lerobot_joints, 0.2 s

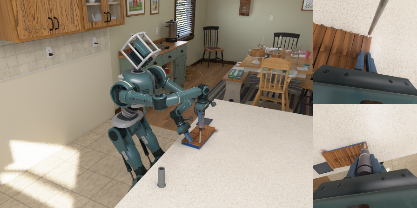R joints 94 12 -86 70 -87 96 62, 526 -28 226, 0 0 -100, -6 -100 0, 32. L joints 61 13 -90 103 25 -88 -92, 459 -24 47, 59 -2 -81, -4 -100 0, 7. Torso joints 360. Base. Camera 1035 -1514 985, -45 80 -39, 87 49 0
{"right_j1.pos": 94.4, "right_j2.pos": 12.0, "right_j3.pos": -85.8, "right_j4.pos": 70.5, "right_j5.pos": -87.2, "right_j6.pos": 96.2, "right_j7.pos": 62.2, "right_grip.pos": 29, "left_j1.pos": 60.9, "left_j2.pos": 13.3, "left_j3.pos": -90.2, "left_j4.pos": 102.8, "left_j5.pos": 24.6, "left_j6.pos": -88.1, "left_j7.pos": -92.0, "left_grip.pos": 7, "t1.pos": 360.0, "forward.pos": 0.0, "left.pos": 0.0, "turn_left.pos": 0.0}

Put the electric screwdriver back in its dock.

{"right_j1.pos": 95.4, "right_j2.pos": 11.9, "right_j3.pos": -85.2, "right_j4.pos": 70.1, "right_j5.pos": -86.6, "right_j6.pos": 97.2, "right_j7.pos": 62.1, "right_grip.pos": 0, "left_j1.pos": 60.9, "left_j2.pos": 13.2, "left_j3.pos": -90.2, "left_j4.pos": 102.5, "left_j5.pos": 25.1, "left_j6.pos": -88.1, "left_j7.pos": -92.3, "left_grip.pos": 20, "t1.pos": 359.8, "forward.pos": 0.0, "left.pos": 0.1, "turn_left.pos": 0.0}
